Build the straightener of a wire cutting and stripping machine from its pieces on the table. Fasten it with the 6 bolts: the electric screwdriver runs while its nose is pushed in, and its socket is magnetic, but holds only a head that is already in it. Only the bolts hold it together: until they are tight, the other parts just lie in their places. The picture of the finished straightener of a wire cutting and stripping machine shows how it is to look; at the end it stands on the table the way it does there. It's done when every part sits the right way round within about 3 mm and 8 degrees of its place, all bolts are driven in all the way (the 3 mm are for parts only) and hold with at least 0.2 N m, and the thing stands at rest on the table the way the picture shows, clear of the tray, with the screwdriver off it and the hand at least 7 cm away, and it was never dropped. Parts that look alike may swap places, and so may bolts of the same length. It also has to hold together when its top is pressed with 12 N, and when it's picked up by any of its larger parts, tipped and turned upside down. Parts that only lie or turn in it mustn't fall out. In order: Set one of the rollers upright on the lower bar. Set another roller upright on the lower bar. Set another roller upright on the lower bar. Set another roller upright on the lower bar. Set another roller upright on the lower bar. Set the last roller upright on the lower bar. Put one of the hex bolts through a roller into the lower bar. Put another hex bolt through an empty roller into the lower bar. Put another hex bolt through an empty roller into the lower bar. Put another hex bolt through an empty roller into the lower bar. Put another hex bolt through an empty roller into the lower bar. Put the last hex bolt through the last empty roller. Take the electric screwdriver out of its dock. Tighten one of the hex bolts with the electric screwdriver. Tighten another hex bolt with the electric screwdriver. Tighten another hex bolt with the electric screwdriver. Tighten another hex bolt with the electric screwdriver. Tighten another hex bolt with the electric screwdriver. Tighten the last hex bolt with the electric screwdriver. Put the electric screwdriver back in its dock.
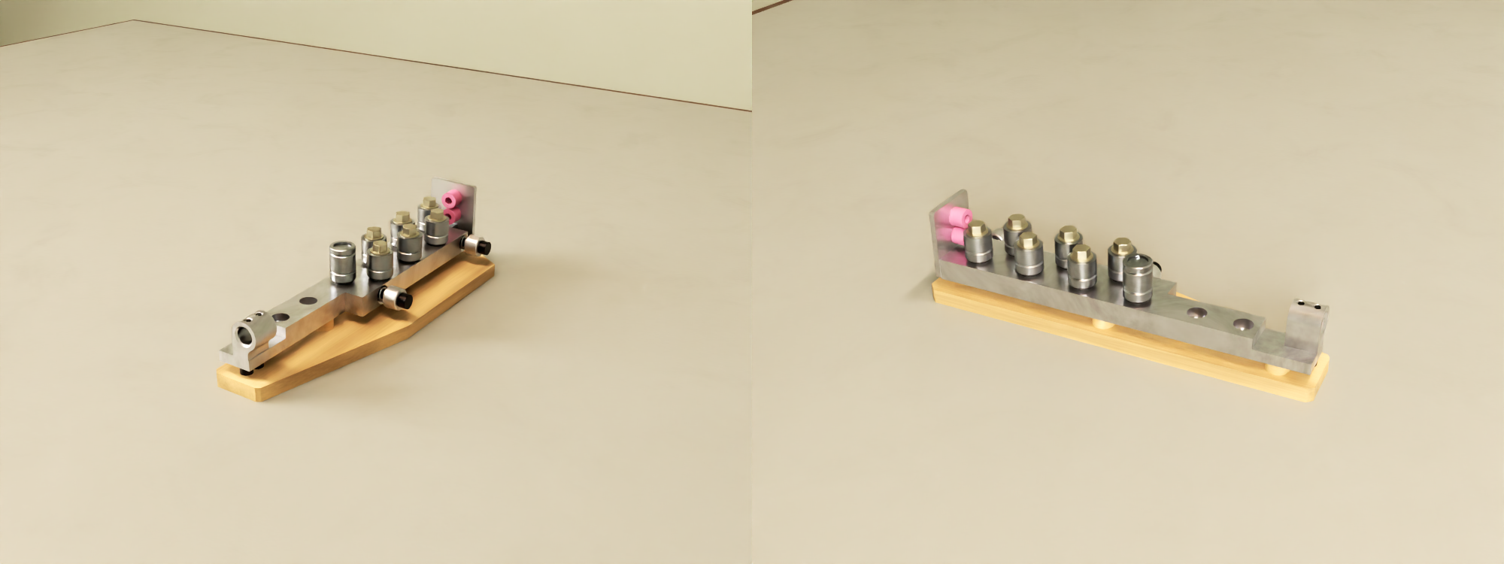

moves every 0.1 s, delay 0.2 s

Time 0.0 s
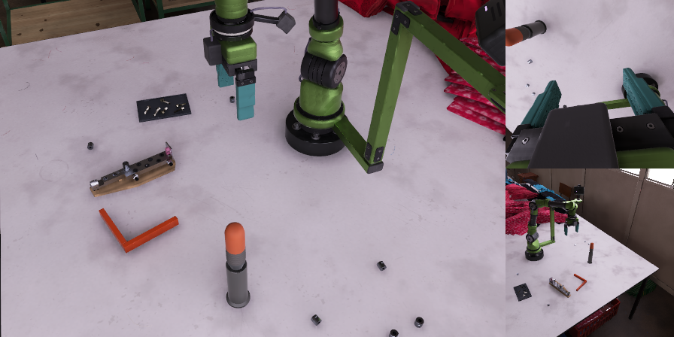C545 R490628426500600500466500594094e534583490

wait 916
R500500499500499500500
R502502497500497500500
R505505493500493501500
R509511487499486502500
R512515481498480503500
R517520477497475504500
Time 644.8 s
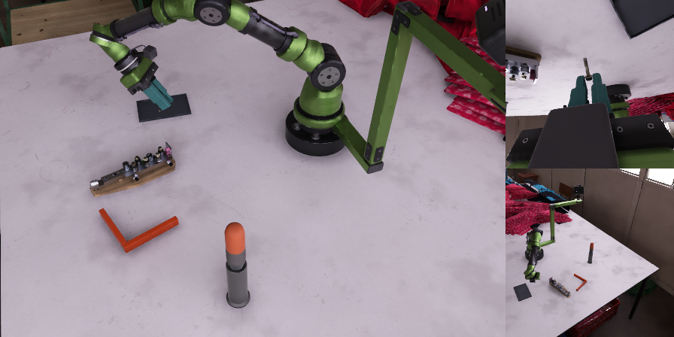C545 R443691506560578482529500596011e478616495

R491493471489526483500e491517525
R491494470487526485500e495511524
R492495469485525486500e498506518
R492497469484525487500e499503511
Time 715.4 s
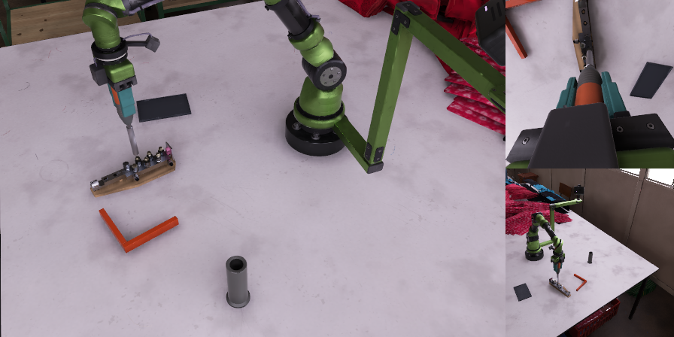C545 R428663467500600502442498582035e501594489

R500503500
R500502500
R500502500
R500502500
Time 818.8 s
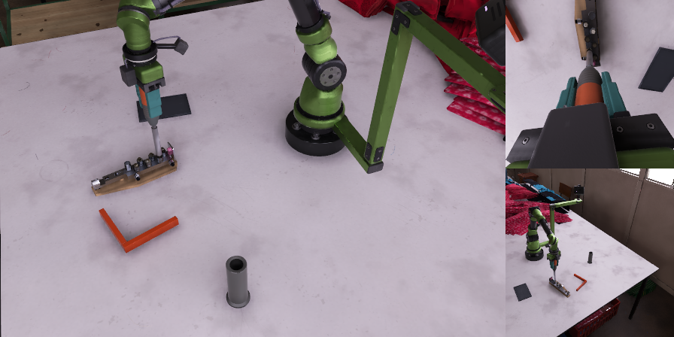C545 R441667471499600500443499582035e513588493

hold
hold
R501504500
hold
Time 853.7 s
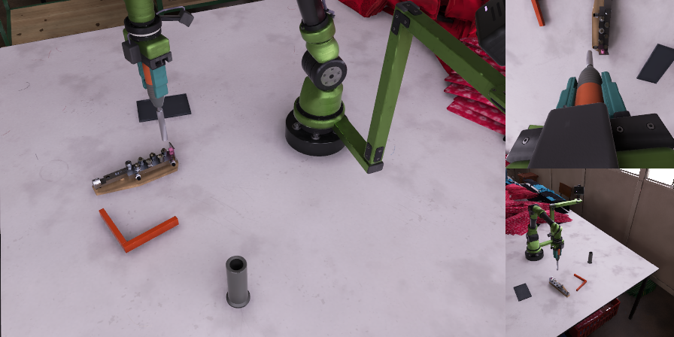C545 R448648461501600501435500576035e519586492

R520493457499493500500
R520493458499493500500
R520494457500493500500
R520495456500493500500
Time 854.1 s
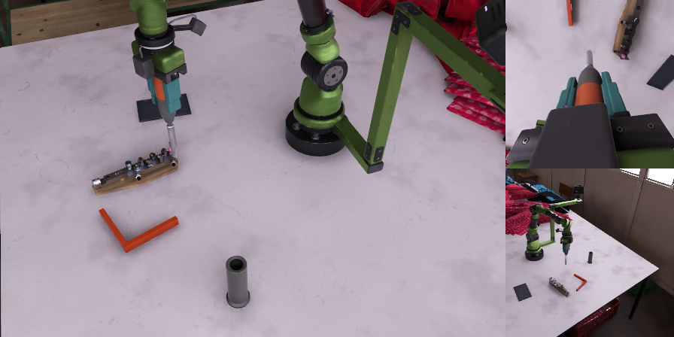C545 R457644443500600500426500568035e520586488

R519497456499494500500
R519498456499494500500
R520499456500494500500
R521500456500494500500
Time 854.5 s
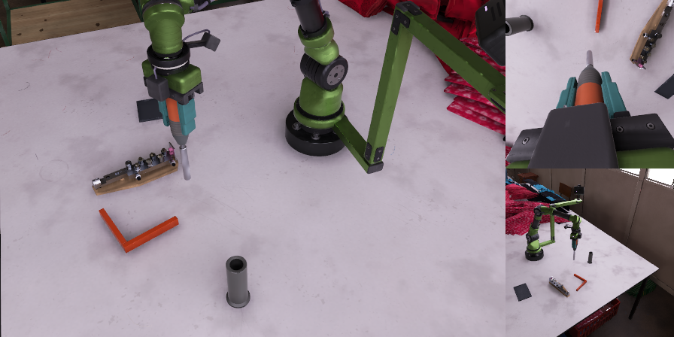C545 R465643423500600500420500560035e517588481

R521501457499494500500
R522503458499494500500
R522504459499495500500
R522503459499495500500
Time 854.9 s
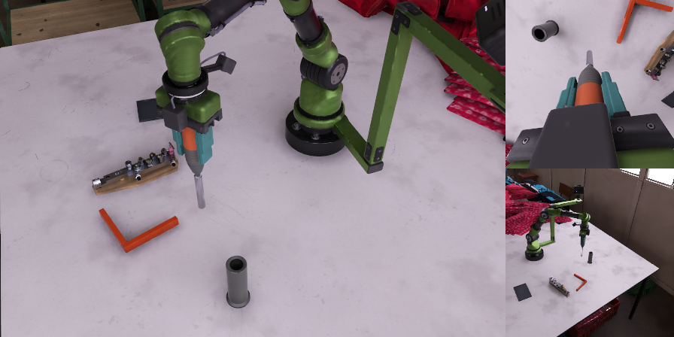C545 R474643404500600500415500552035e514594470

R522502461500495500500
R522503467500496501500
R520505474499497501500
R513506483499497500500
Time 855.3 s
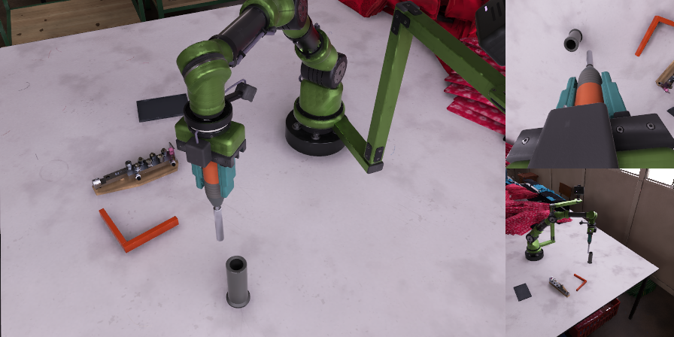C545 R483644386500600500411500546035e513602456

R506509490
R502514496
R501520499
R501525499
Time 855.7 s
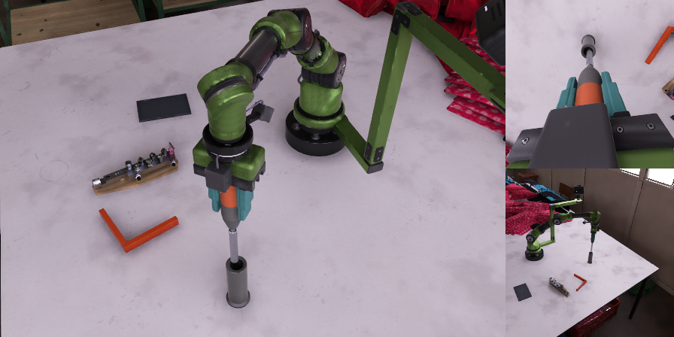C545 R489648378500600500409500542035e515607449

R501529499
R500529500
R500528500
R500526500
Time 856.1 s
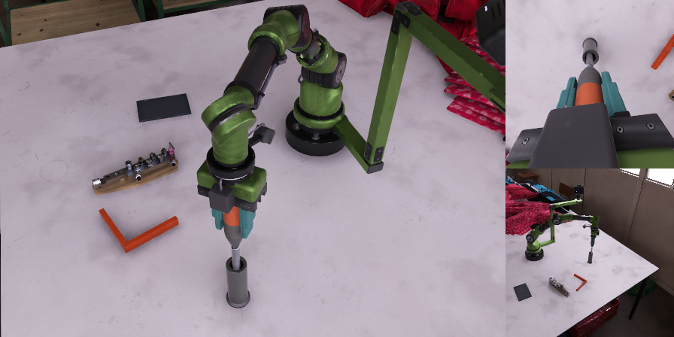C545 R490659377500600500409500542035e514606451

R500524501
R500521501
R501518501
R501513501
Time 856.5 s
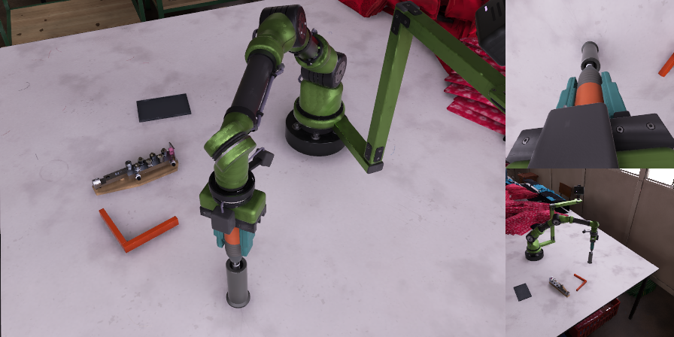C545 R489671377500600500409500542035e513607452

R501508501
R501504500
R501502499
hold
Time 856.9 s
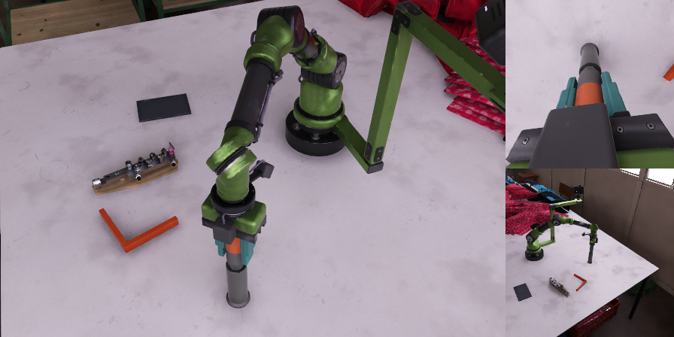C545 R490677378500600500409500542035e512607452

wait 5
R501502499500500500521
hold
hold
hold
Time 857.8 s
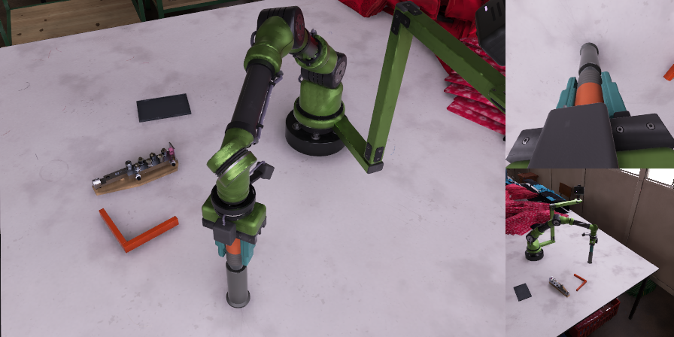C545 R490678378499600500409499542035e512607451

hold
hold
hold
hold
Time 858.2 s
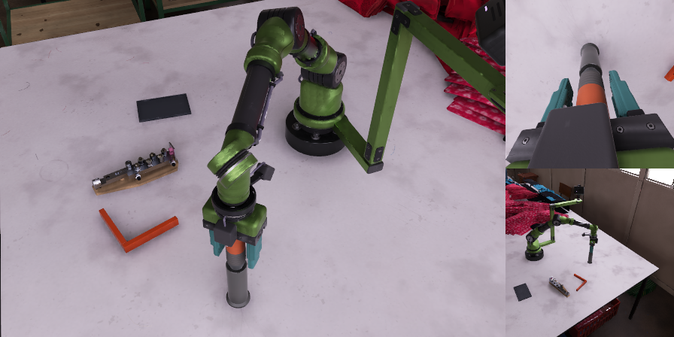C545 R490678378500600500409500542056e512607451

R500498500
R500494500
R500488499
R500481500
R500474500
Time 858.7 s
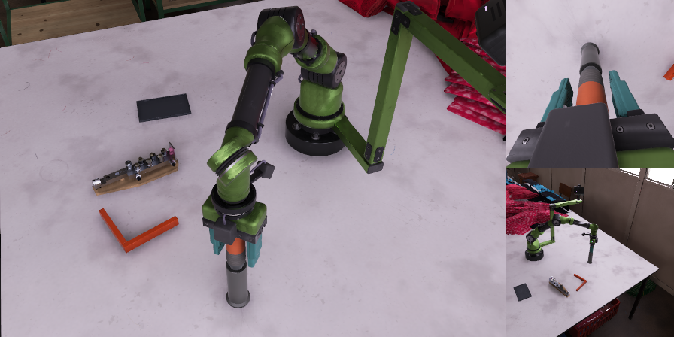C545 R490676378500600500409500542056e512607451

R499470500
R499469500
R500472501
R500478501
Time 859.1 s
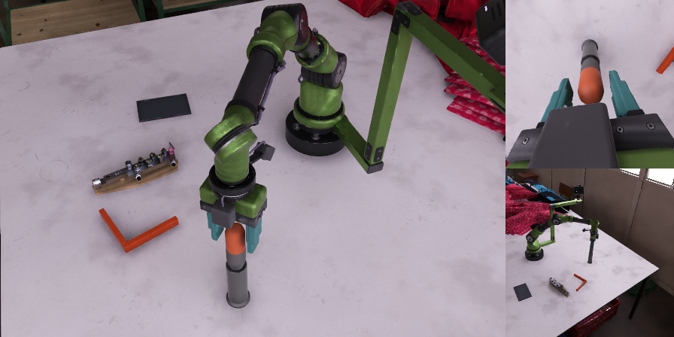C545 R490665378500600500409500542056e513606452

R500486500
R500493500
hold
hold
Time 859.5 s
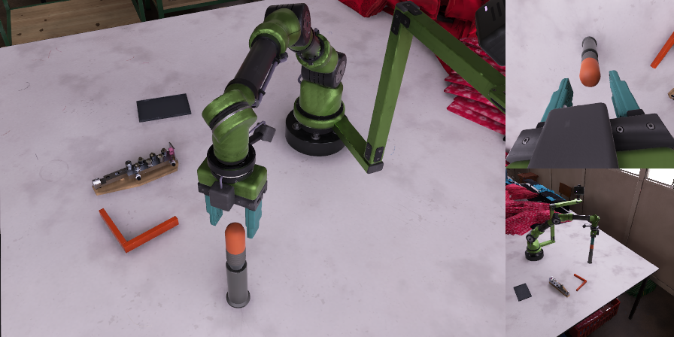C545 R490656378500600500409500542056e515606451

R500500500
hold
hold
hold
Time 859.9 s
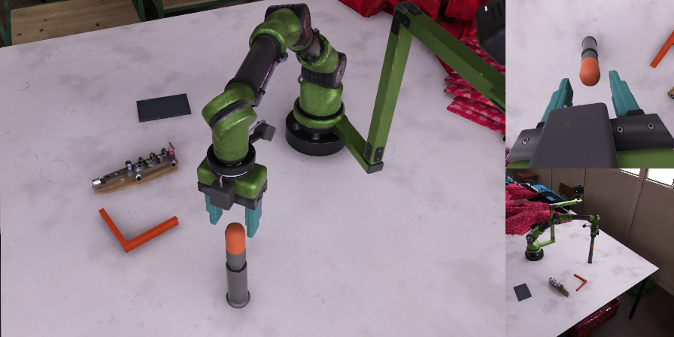C545 R490656378500600500409500542056e515606451

hold
hold
hold
hold
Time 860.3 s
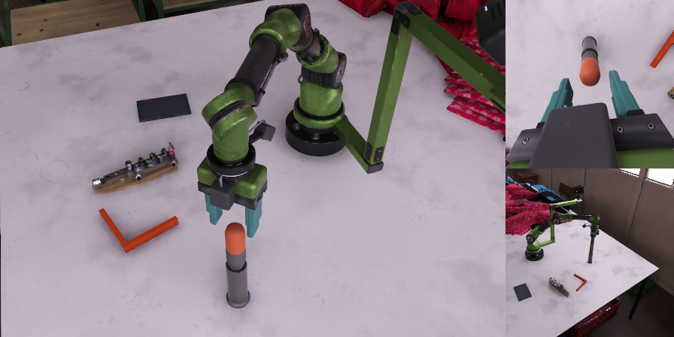C545 R490656378500600500409500542056e515606451

done
